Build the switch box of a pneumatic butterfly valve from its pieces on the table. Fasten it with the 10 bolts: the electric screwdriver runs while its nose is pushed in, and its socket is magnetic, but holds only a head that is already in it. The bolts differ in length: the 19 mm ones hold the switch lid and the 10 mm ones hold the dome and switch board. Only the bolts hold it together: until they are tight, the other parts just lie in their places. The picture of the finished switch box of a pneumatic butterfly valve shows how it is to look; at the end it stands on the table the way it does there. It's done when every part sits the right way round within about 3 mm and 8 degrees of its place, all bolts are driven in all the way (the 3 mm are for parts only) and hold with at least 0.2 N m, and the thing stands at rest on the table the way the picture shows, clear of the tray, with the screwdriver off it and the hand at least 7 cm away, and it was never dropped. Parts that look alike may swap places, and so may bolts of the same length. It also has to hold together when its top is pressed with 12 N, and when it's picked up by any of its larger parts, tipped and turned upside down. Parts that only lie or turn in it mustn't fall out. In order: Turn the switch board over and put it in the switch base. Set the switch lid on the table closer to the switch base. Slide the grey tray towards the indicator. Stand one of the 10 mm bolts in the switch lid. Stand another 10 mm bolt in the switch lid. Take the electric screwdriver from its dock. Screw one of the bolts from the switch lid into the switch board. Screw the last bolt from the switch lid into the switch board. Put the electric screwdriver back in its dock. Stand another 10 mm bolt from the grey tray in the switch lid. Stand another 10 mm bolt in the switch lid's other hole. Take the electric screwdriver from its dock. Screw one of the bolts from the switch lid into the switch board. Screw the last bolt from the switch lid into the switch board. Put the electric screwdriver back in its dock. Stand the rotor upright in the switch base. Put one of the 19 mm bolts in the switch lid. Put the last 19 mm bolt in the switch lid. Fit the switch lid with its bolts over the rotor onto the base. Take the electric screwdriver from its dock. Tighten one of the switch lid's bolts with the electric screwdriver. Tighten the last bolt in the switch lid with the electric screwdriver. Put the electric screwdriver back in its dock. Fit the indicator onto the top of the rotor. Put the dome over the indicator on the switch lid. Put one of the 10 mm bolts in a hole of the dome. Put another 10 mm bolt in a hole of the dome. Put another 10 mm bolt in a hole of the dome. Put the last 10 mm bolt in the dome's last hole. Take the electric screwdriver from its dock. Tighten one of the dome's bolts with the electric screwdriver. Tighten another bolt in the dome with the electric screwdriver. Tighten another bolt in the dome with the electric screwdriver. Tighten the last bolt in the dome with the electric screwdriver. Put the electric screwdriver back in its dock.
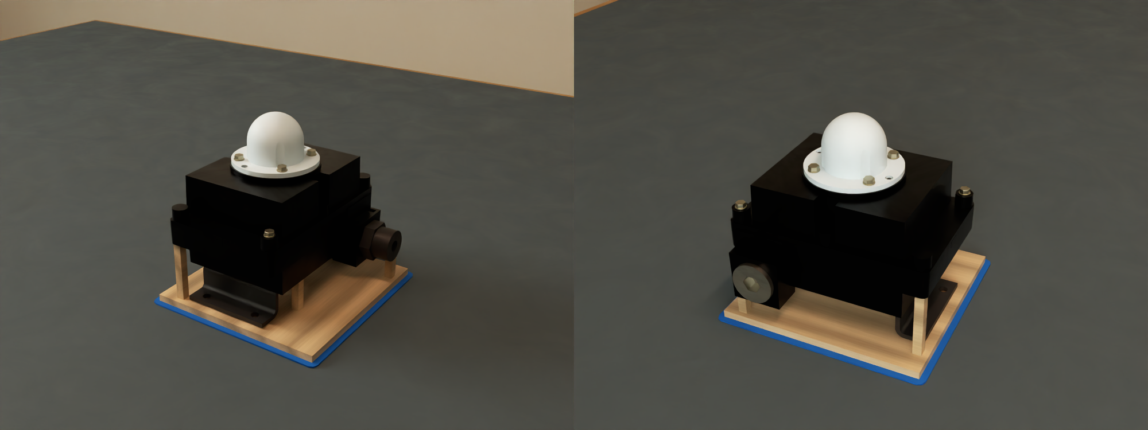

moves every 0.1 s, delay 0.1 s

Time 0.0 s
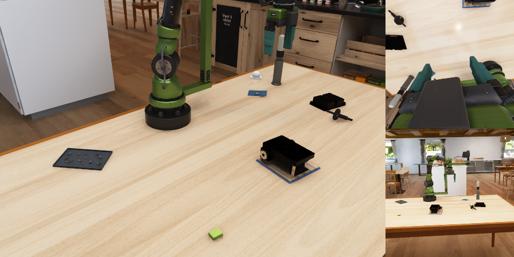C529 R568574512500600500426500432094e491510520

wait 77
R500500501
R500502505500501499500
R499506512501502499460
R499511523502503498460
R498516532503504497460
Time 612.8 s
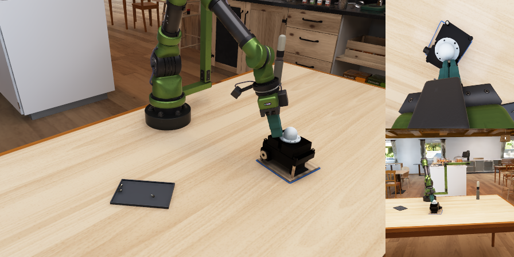C529 R560616450530595494476502403006e492516492

hold
hold
hold
hold
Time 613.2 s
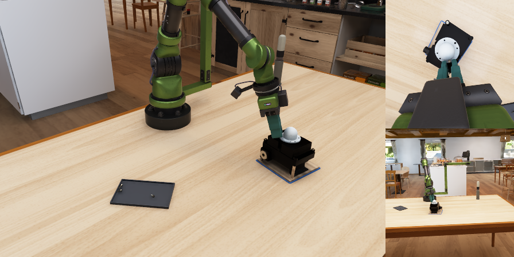C529 R560616451530595494476502403012e493516492

hold
hold
hold
hold
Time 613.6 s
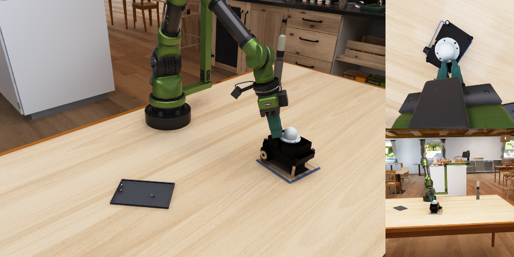C529 R560616450530595494476502403012e492516492

hold
hold
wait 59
R500499500
R500498500
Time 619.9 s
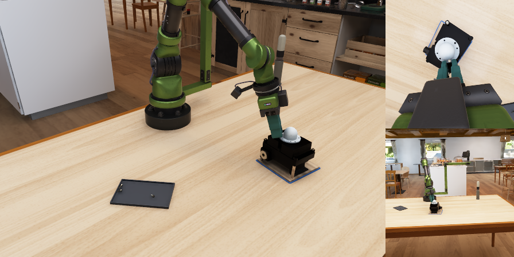C529 R560616450530595494476502403012e492516492

R499495500
R498492500501500501500
R495489498502501502500
R488490495504502504500
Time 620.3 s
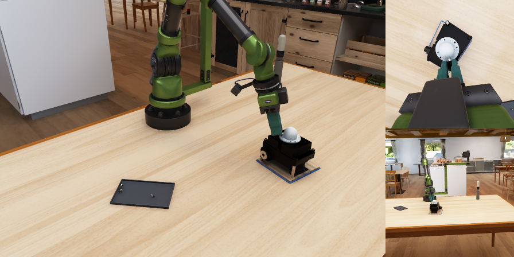C529 R559614450529596495476503403012e492516493

R480492492507504505500
R471498488510505508500
R464502485511507511507
R461505483512507512500
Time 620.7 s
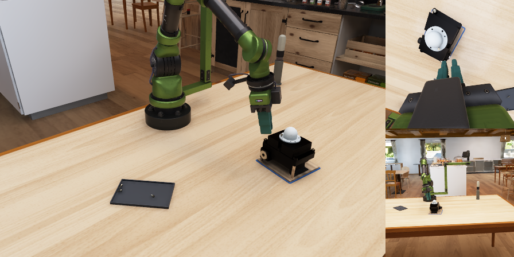C529 R549611446519598505469511406012e490516492

R461507482512507512500
R461509483512508513500
R461510485512508514500
R460510485511507514500
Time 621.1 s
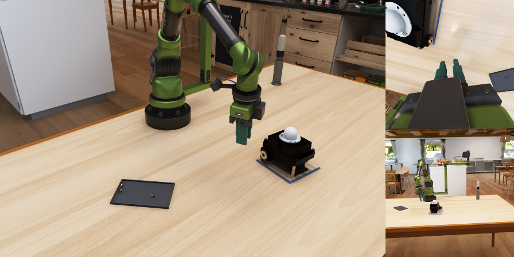C529 R532615439502598521455520413019e491520483

R460510484511507514500
R460511483511507515500
R460512482510507515500
R461512482509507515500
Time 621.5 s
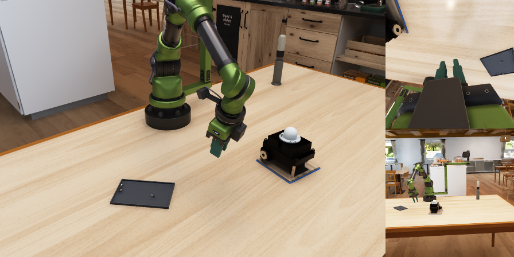C529 R515619431485592537442522422019e493528473

R461512481509507516500
R460512481509506516500
R460512482509506516500
R460512483508506516500
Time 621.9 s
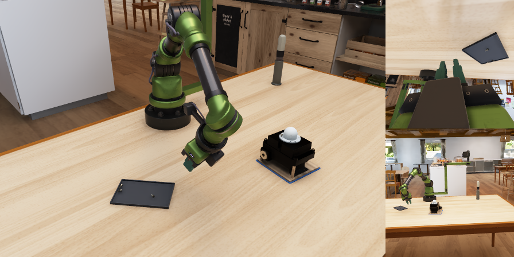C529 R498624423469580551430517431019e494541461

R461513483508505516500
R462515484507504516500
R466517485506504515500
R473516489505503512500
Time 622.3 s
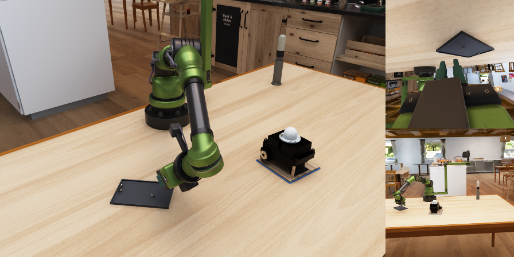C529 R481630416456565562422506438019e495559451

R482514493503502508500
R491510496
R497506498500500502500
hold
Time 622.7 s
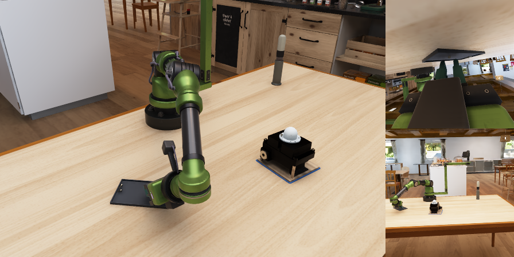C529 R475635413452558566420500441019e495573447

R500501500
hold
hold
hold
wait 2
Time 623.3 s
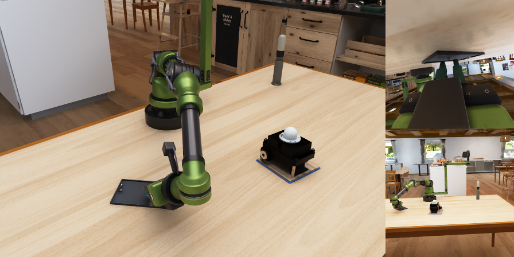C529 R475636413451557566420500440019e495573447

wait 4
R500500500500500500494
R500501500
R500502499
R500503499500499500504
R500503500
R501503500
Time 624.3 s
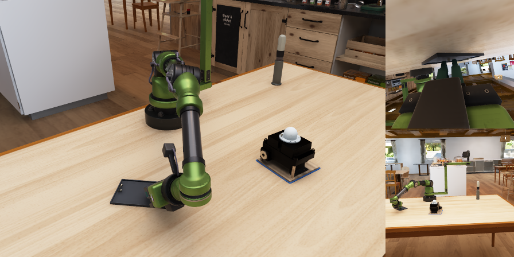C529 R475637413451557565420500440013e495574447

hold
R500501499
R500501499500500500495
hold
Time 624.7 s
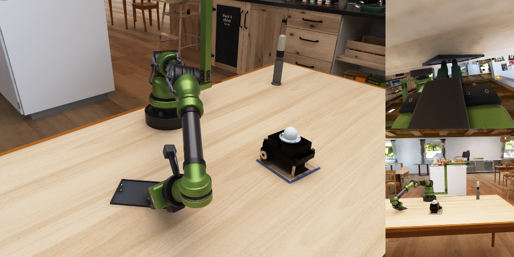C529 R475637412450557565420500440013e495575446

R500501500501500500495
hold
hold
R500501500499500499497
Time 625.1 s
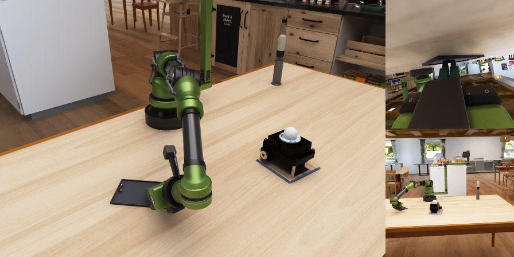C529 R475637412450557566420500440007e495576446

hold
R500501500500500500500
hold
hold
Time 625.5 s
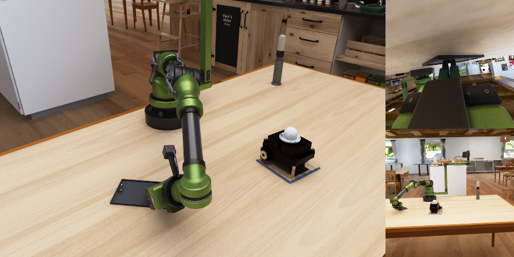C529 R475637412451557566420500440007e495575446

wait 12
R500499500
R500495500
R503488501498500500500
R507481503496501500500
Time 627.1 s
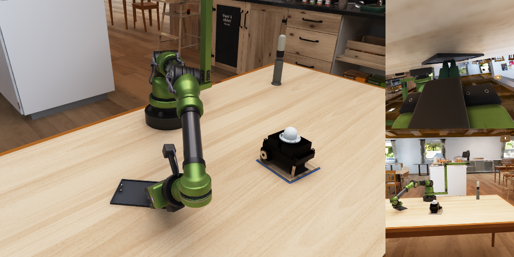C529 R475636412451557565420500440006e495575446

R514476507493502500500
R522472511490503501500
R530471514487504501500e505450522
R535472515484505500500
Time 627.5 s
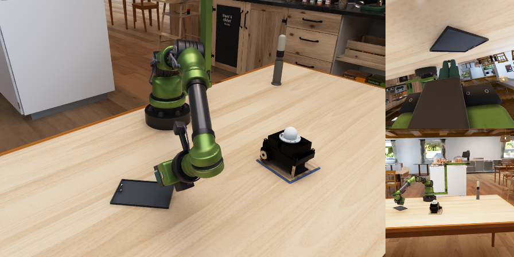C529 R482625416452565559418492443006e497560451

R538474516482506500500
R540476517482507500500
R539479518483507499500
R539482519483507499500
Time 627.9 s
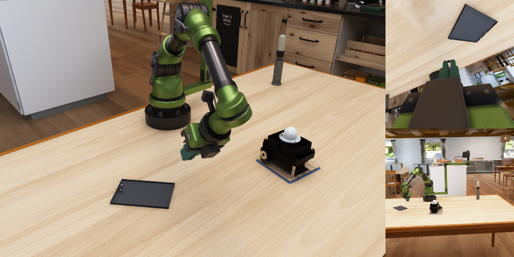C529 R499614423457579544414479454006e499540463

R539485520482508498500
R540486520482508498500
R540488519483508497500
R540489519483508497500
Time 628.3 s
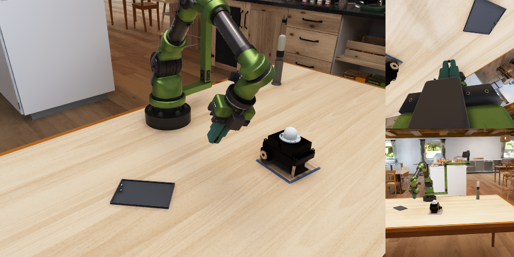C529 R516608432464590526409472470006e501527478

R540491519483509496500
R541493519484509496500
R540495518484509495500
R540497517484509495500
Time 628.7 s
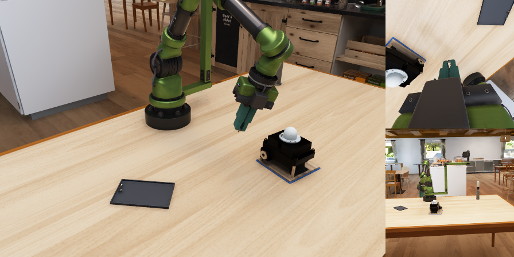C529 R533605440471596507405472489006e502521490

R540499517484509494500
R540500517484509494500
R539502518484509493500
R538506518484509493500
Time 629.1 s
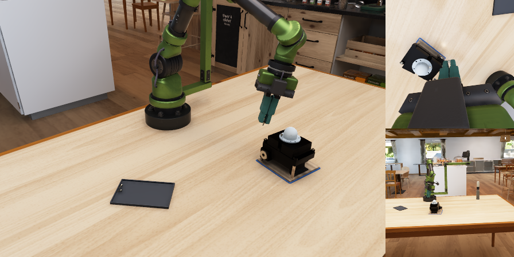C529 R550604448480597486402480507006e505518498

R537510517485508492500
R536512516487508492500
R528515513490506494500
R520517509492504496500
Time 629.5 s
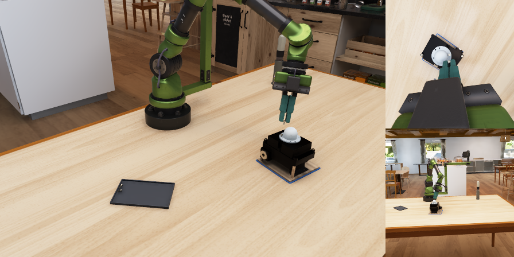C529 R566608455488594468402494521006e510519504

R511515505495503497500
R505511501
R501507499
R500504499
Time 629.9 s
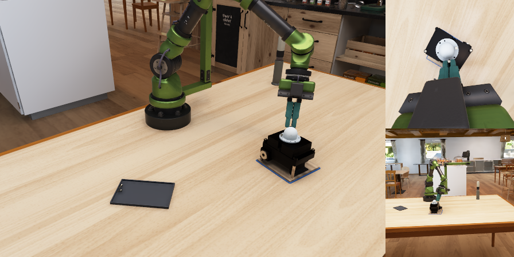C529 R570614457489592463403499525006e515521505

hold
hold
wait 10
R500501500
R500502500
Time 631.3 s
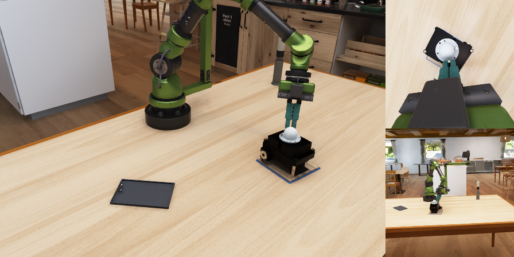C529 R570615457490592463403499525006e515522505

R500502500
R500502500
R500503500
hold
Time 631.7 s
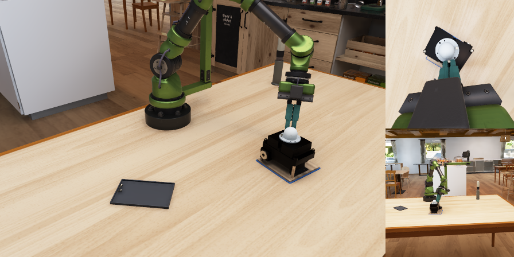C529 R570616457490592463403499525006e516522505

R499503500
hold
hold
hold
